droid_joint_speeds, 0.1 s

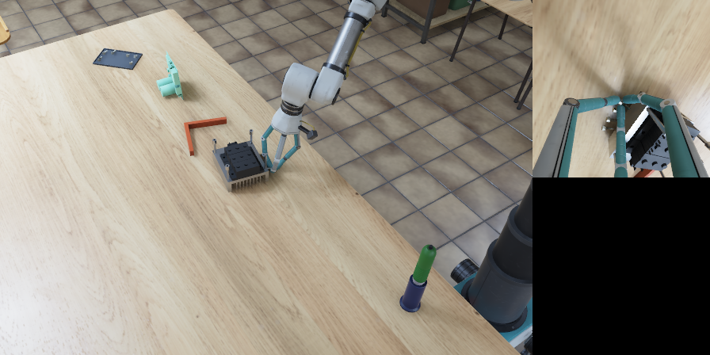R joints 43 76 -86 96 59 -41 46, 461 -552 15, 21 -5 -98, 96 -18 22, 7, tips 0 -9 198, 9 5 198, -9 5 198. Torso joints 486. Base. Camera 1104 378 1141, -38 -58 -72, -84 54 1

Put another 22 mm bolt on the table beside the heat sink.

[0.00, 0.00, 0.00, 0.00, 0.00, 0.00, 0.00, 1.00, 0.000, 0.000, 0.000, 0.000, 0.000, 0.000, 0.000, 0.000, 0.000, 0.000, 0.000, 0.000, 0.00]
